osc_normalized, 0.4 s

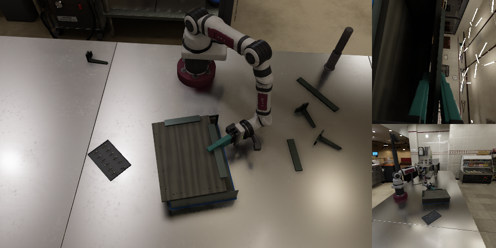R 431 75 83, 61 -79 -1, 1 -1 100, 15. Camera 981 36 1108, -54 -5 -84, -8 100 0

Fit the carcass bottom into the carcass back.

[-0.015, 0.071, 0.049, -0.019, -0.004, -0.002, 1.00]
